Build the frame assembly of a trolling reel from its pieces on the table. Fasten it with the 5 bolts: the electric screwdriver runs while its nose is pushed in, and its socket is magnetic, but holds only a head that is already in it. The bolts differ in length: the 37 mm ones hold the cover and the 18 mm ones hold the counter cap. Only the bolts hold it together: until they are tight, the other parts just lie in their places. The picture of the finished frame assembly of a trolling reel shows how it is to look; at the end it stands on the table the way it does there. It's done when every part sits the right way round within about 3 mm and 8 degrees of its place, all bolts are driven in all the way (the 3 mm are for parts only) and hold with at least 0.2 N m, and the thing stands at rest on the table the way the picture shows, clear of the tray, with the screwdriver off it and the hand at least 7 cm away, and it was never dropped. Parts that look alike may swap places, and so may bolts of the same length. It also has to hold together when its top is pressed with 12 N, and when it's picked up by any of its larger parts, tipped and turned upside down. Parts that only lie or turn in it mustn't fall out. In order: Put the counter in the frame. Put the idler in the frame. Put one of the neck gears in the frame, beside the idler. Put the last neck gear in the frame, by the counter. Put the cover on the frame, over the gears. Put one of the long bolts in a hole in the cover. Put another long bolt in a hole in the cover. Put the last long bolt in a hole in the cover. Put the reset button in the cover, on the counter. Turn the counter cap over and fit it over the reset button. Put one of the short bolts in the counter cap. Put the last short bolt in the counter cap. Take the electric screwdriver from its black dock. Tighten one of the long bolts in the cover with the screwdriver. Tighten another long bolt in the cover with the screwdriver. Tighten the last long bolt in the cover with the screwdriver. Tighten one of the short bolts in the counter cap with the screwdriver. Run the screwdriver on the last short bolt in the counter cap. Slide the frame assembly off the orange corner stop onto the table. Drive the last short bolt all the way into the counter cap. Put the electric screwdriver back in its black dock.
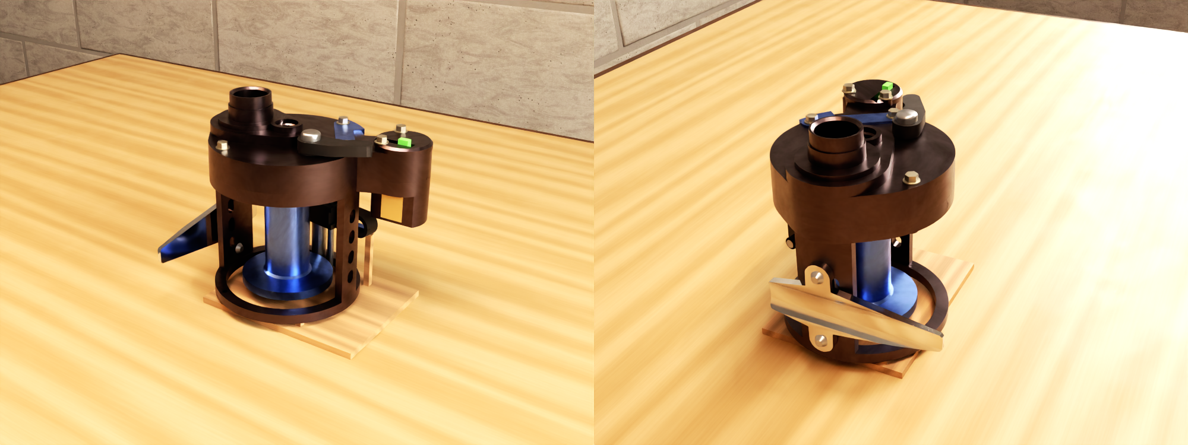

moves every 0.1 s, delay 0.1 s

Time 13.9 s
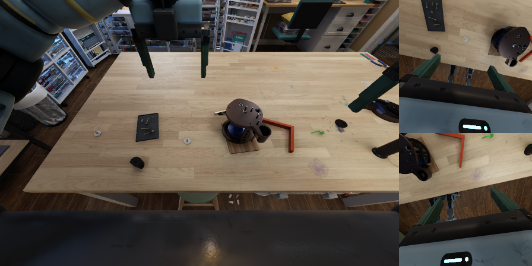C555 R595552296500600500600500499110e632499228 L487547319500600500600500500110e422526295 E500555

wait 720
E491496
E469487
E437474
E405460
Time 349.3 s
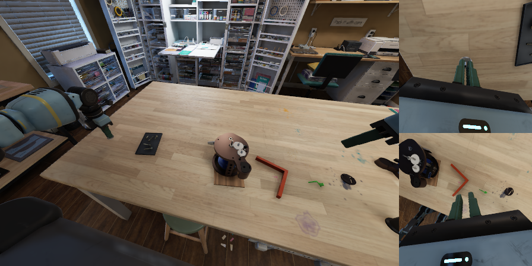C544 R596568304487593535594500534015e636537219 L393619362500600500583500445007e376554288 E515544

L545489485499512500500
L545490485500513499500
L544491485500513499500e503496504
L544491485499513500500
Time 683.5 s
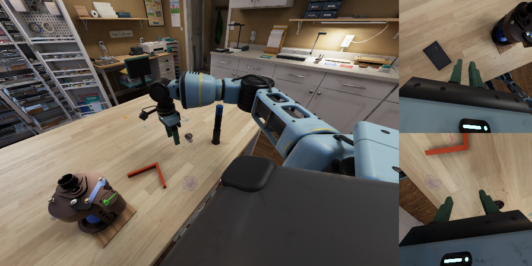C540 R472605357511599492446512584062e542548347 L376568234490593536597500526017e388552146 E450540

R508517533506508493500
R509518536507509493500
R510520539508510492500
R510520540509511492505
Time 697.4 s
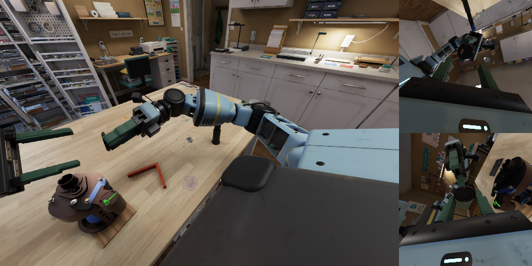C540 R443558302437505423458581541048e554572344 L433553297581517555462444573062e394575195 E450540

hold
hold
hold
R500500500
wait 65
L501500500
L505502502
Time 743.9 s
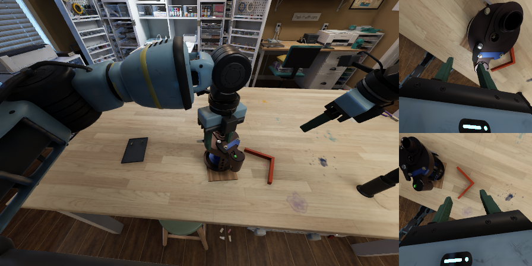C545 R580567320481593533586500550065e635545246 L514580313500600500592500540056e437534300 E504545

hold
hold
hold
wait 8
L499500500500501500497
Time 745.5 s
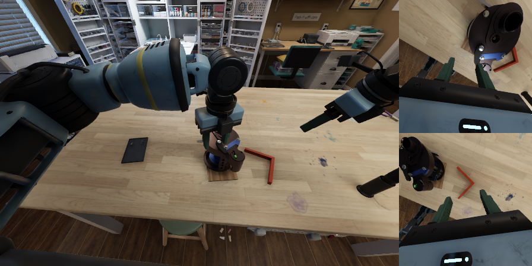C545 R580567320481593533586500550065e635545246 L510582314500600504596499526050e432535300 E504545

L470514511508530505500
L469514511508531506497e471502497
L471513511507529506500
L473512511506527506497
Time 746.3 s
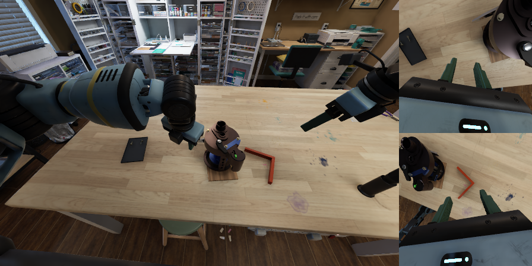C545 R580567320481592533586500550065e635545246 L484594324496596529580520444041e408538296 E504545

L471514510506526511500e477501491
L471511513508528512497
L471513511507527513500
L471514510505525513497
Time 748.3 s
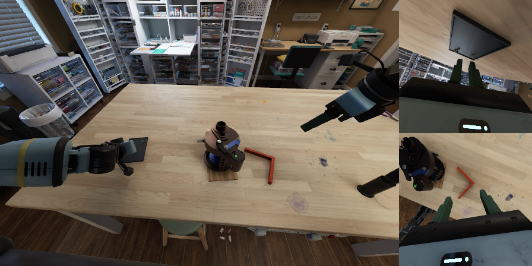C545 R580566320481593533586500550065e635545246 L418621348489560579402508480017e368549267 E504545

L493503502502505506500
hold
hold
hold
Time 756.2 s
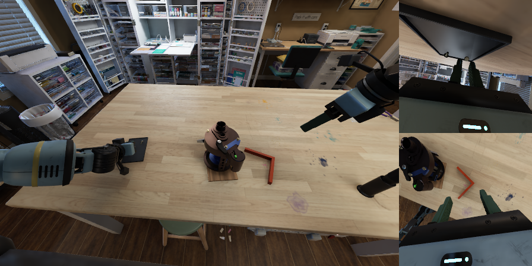C545 R580566320481593533586500550065e635545246 L414627356490557581401501487017e371552271 E504545

L499504505
hold
hold
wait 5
L500500500500500500484
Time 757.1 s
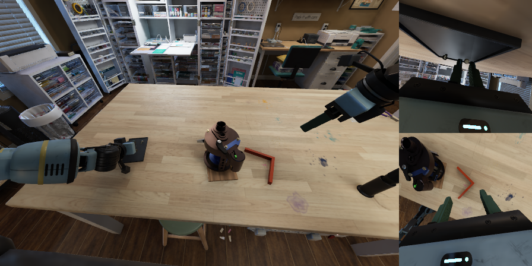C545 R580566320481593533586500550065e635545246 L414628357490557581401501487017e372552272 E504545

hold
L499500500
hold
hold
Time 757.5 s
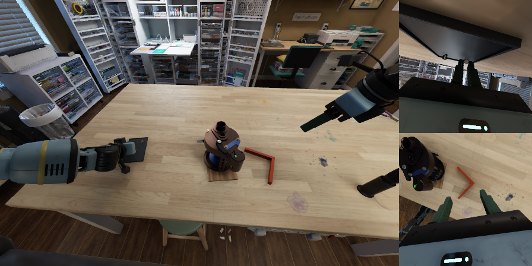C545 R580566320481593533586500550065e635545246 L414628357490557581401501487011e372552272 E504545

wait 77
R502500499 L500497500
R508500497 L501488500499500500500
R516500494 L505479498499499499500
R525500491 L515472494497497495500
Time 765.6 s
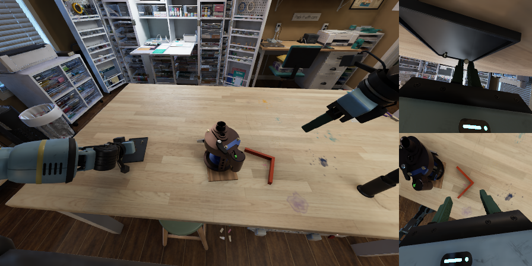C545 R584566319481593532586500550065e636545243 L415623356490558581401502486011e371550271 E504545

R529500489 L524470491495494492500
R529500489 L532472490493492490500
R525501490 L537476489493492488500
R518500492 L539476487493491488500e514485514
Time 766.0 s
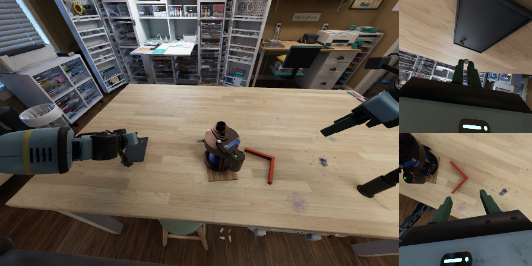C545 R595566314481593533586500550065e640545233 L426612353491565575404513477011e373544274 E504545

R511500495e503497490 L539476486492491488500
R506500498 L540477486492490488500e518486517
L540481485491490488500
R500498500 L542478487492489488500
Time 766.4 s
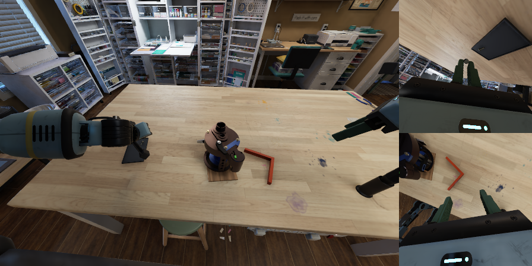C545 R599567313481593533586500550065e641545230 L443602346494575566412526461011e381539281 E504545

L542482486491489488500e526488519
L542482485491489489500
L542482485491488489500
L542484486491487490500
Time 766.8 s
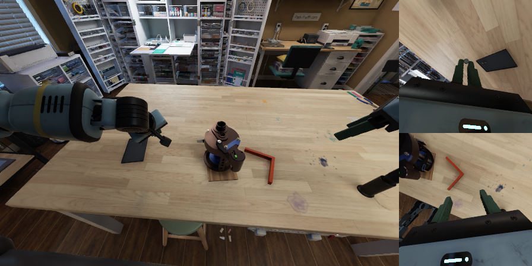C545 R599566312481593532586500550065e641545230 L462593339497584554425534443011e393534288 E504545

L542487486490487490500
L543488487490487490500e534493514
L542488487490486491500
L543487486490486492500
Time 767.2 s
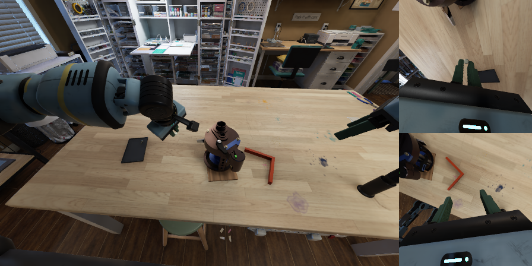C545 R599566312481593532586500550065e641545230 L480587333501591541444534424011e408531295 E504545

L544489486490486492500
L544491485490486492500
L546492485489485493500e540498507
L546493485489484494500
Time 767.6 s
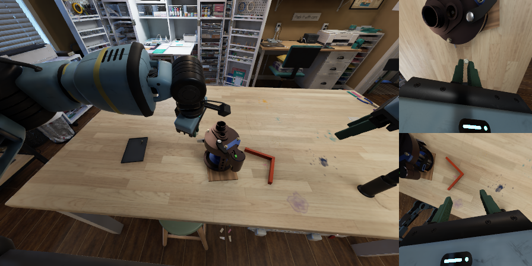C545 R599566312481593533586500550065e641545230 L500583327504596526466526409011e425530299 E504545

R500500500 L547495485489484494500
L547498484489485495500
L546498483489485495500e541502498
Re500500500 L542503483489486496500
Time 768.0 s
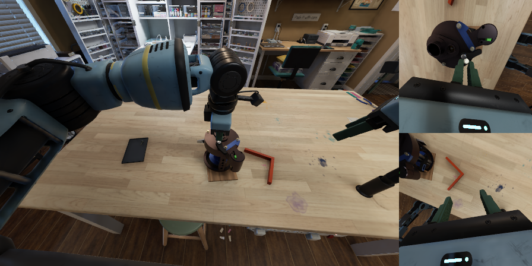C545 R599568313481593532586500550065e641545230 L521582320507599510491511401011e444533299 E504545

L535508486491488496500
L520515491495493498500e516510499
Re500499500 L508511497499497499500
L501509499
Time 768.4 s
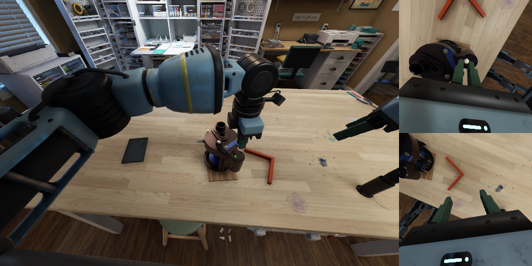C545 R599566312481593532586500550065e641545230 L533584314510599500506500400011e452534298 E504545

hold
hold
hold
hold
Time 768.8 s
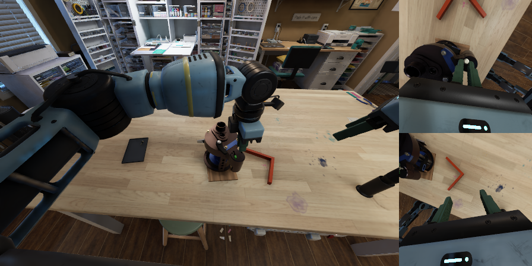C545 R599567313481593533586500550065e641545230 L533587315511599500506500400011e452536298 E504545

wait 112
L501501500
L502503499500500499500
L502505499
L501505499499500499500
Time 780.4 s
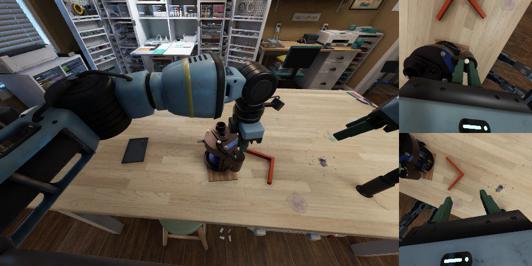C545 R599567313481593533586500550065e641545230 L534588314512599500506500400011e452537299 E504545

L501505500
L501503500500500499500
L501502500501500498500
L500501500501500495500
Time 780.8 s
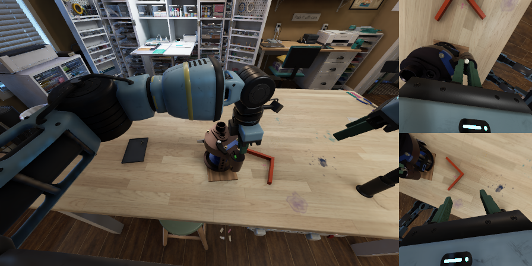C545 R599567313481593533586500550065e641545230 L534590314513599500506499400011e452538299 E504545

L500501500500500493500
L500501500500500492500
L499501500500500490500
L498501500500500490500
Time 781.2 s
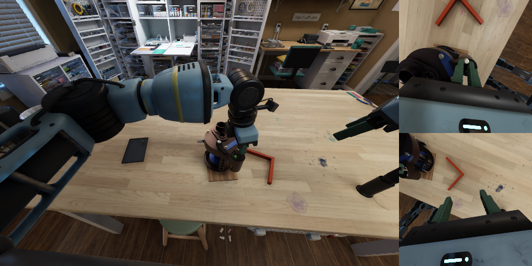C545 R599567313481593533586500550065e641545230 L534590314526597501506499400011e444541300 E504545

L498501499500500490500
L499502500501500490500
L499504500501500491500
L500503500500500494500
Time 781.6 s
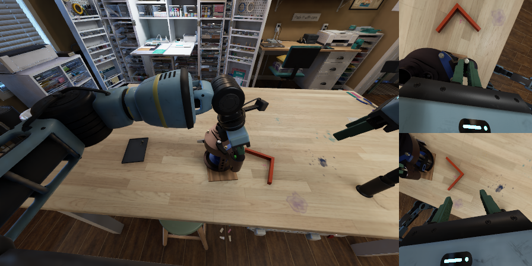C545 R599567313481593533586500550065e641545230 L533591314539592502506499400011e436546301 E504545

L500502501500500497500
hold
L500500500
hold
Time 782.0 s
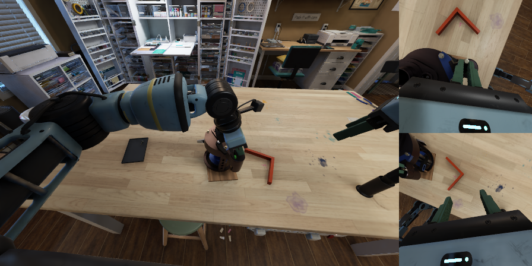C545 R599567313481593533586500550065e641545230 L533592314542591502506499400011e435547301 E504545

hold
hold
L500500500500500500514
L500500500500500500506
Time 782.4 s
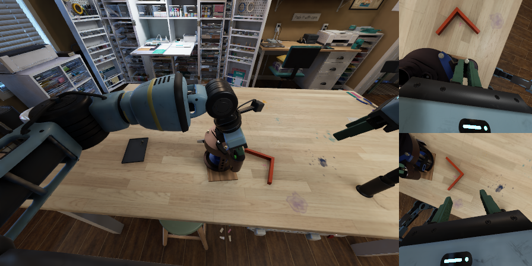C545 R599567313481593533586500550065e641545230 L533592314542591502506499400018e435547301 E504545

hold
hold
hold
hold
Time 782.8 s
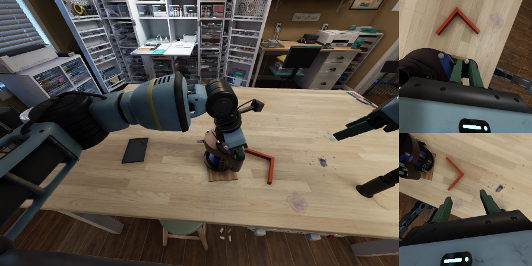C545 R599567313481593533586500550065e641545230 L533592314542591502506499400017e435547301 E504545

L499497500
L497491500
L496484500
L498476501
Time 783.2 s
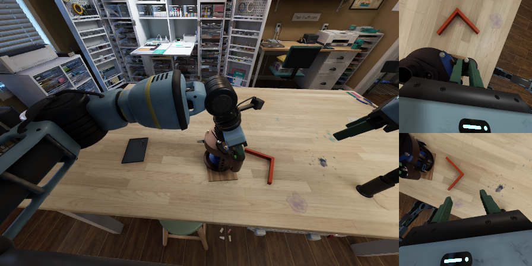C545 R599567313481593533586500550065e641545230 L532588314542591502506499400017e434545301 E504545

L499474501
L500478500
L500486500
L500493500
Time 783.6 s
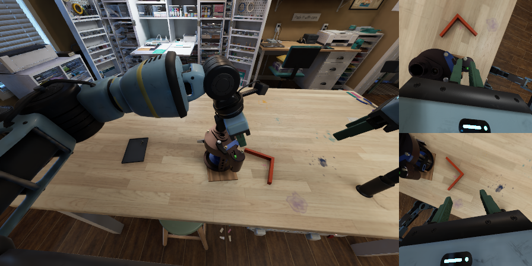C545 R599567313481593533586500550065e641545230 L532578315542591502506499400017e434541301 E504545

hold
hold
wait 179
L497501501499499500500
L489502504498496501500
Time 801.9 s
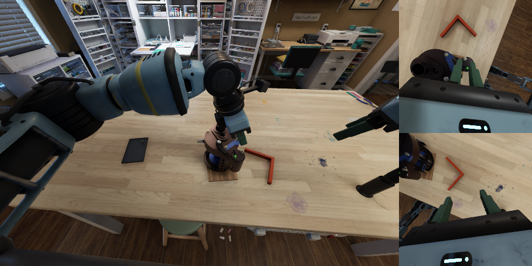C545 R599567313481593533586500550065e641545230 L531578315542591502507499400017e434541301 E504545

L478504509497492503500e484497499
L468506514496489504500
L462507517495487504500
L459510518494486504500
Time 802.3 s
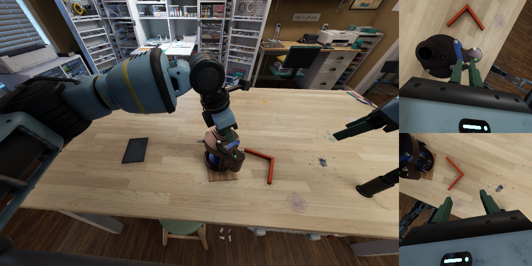C545 R599567313481593533586500550065e641545230 L519581320537593502522494403017e425541300 E504545

L457511519494485505500
L457511520495485505500e474500495
L457512520495485505500
L458513520495486505500
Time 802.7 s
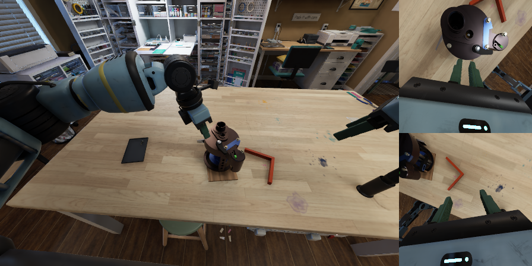C545 R599567312481593532586500550065e641545230 L500585329530595502544488411017e413541298 E504545

L458515520495486505500
L458516519496485505500e481502493
L459516518497485505500
L459516519497485505500
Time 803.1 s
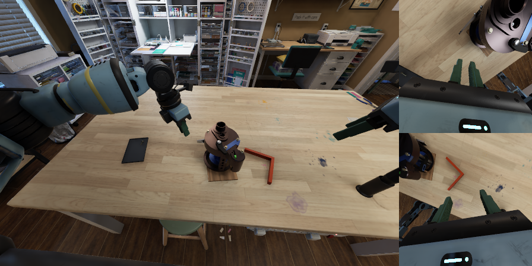C545 R599568313481592533586500550065e641545230 L482593338523597502564487424017e405544295 E504545

L458518518496485505500
L458517518497486505500
L459519518498486505500e487503495
Re500502501 L459518518498485505500
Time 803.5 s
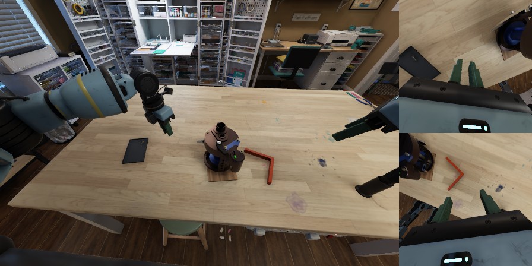C545 R599567313481593533586500550065e641545230 L463600345515599501580488441017e399546293 E504545

L460518518498485504500
L462518518499486504500
L461524516499486505500
L461522518499486505500
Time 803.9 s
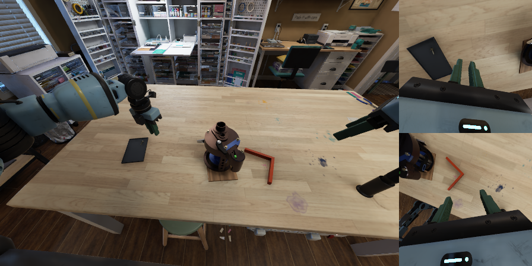C545 R599567313481593533586500550065e641545230 L446609353508600501592493460017e396548291 E504545

L462522517499486505500
L465522515499487504500
L469519513500489504500
L478514510500492503500
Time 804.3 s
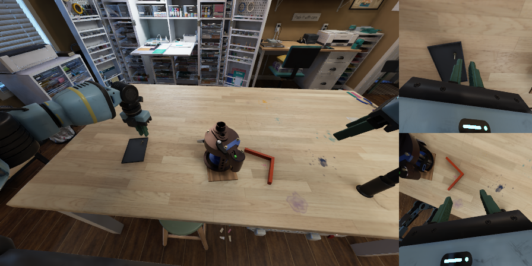C545 R599567313481593533586500550065e641545230 L431618360502600500598498479017e397553291 E504545

L487508506500495502500
L494504502
hold
hold
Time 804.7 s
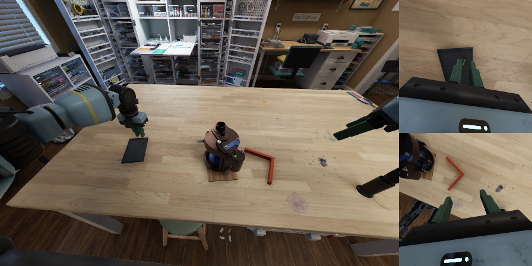C545 R599567313481593533586500550065e641545230 L427620361500600500599500483017e398554292 E504545

hold
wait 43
L500504501
L500511500500499500500
L500516500
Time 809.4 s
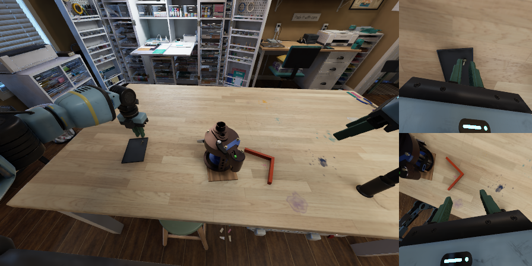C545 R599567313481593533586500550065e641545230 L427623362500600500599500484017e398555292 E504545

L500516500
L500515499e502504501
L500513499
L500509500
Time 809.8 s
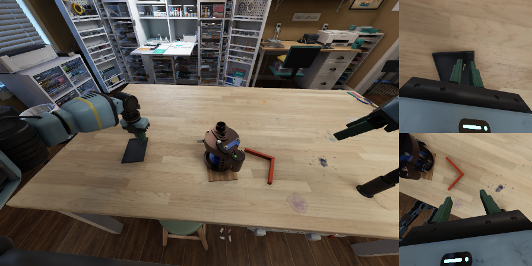C545 R599567313481593533586500550065e641545230 L427629361500600500599500484017e399557292 E504545

hold
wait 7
L500500500500500500483
hold
hold
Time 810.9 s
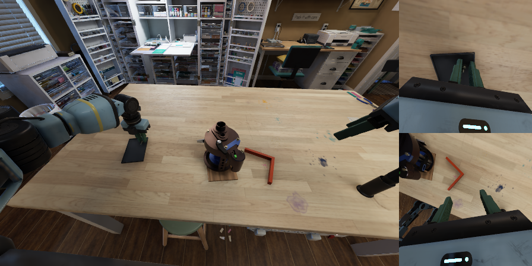C545 R599567313481593533586500550065e641545230 L427630361500600500599500484011e399558292 E504545

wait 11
L499500500
hold
hold
hold
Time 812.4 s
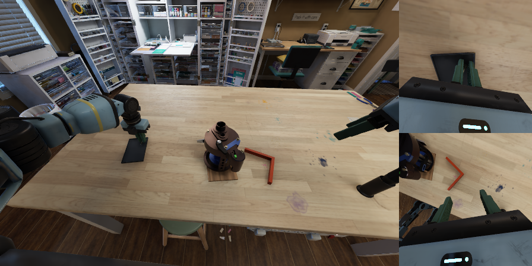C545 R599567313481593533586500550065e641545230 L427630361500600500599500484011e399558292 E504545

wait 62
L501497500
L502488499
L505479498501501499500
L514472495503504496500
L523470490504506494500
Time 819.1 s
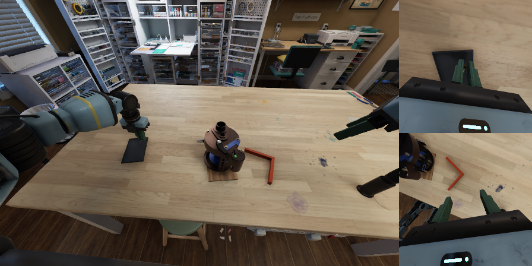C545 R599567313481593533586500550065e641545230 L429624361501600502599499483011e396554291 E504545

L530469487505507493500
L534471485506508492500e486487493
L535472485507508492500
L536472485507508492500
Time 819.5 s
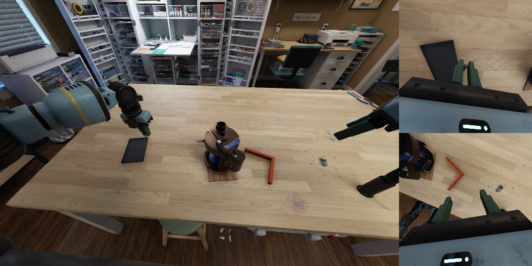C545 R599567312481593533586500550065e641545230 L442610355513599510595491471011e389549287 E504545

L538473485507508491500
L539475483507509491500
L539477482508509492500
L539479482509508492500e498495499
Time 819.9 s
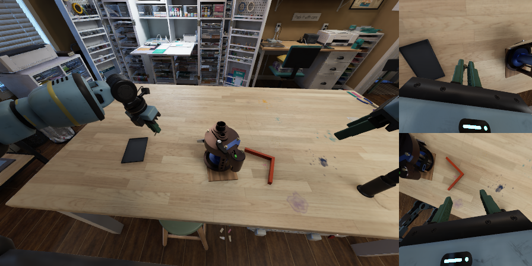C545 R599566312481593533586500550065e641545230 L459598347527595519589483458011e387547286 E504545

L540482483509508492500
L541483482510509492500
L541483481511509492500
L541484480511508492500e505499503
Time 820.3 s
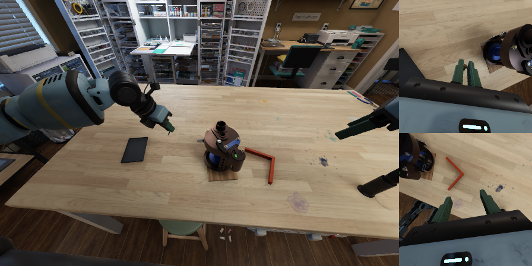C545 R599566312481593533586500550065e641545230 L476590339540587528581481444011e388546286 E504545

L541485480511508493500
L541485481511508493500
L542486482512508493500
L543486483512508493500
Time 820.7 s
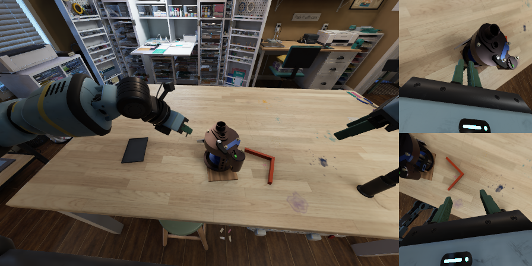C545 R599567313481593533586500550065e641545230 L494584331553577537571483432011e393547289 E504545

L543490482513507493500e519505510
L543494481513507493500
L543496479514507493500
L542499480513506493500
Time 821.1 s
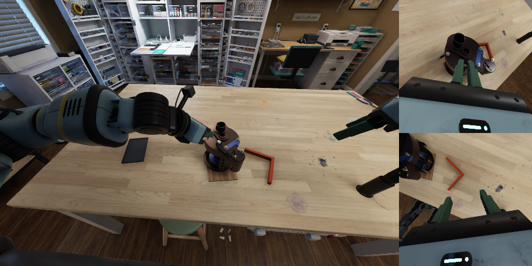C545 R599567313481593533586500550065e641545230 L513580323565563544562491422011e403552294 E504545

L538502482512505494500e527519509
L530507486510504495500
L517512492506502497500
L506512497503501499500
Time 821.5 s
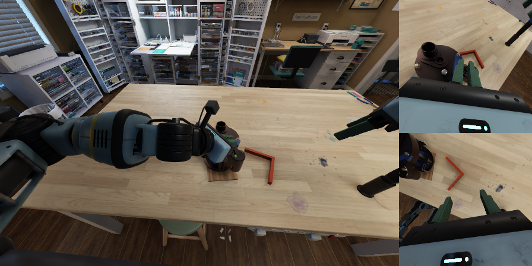C545 R599566312481593533586500550065e641545230 L528582315572549548556500417011e412560296 E504545

hold
L500502500
hold
hold
hold
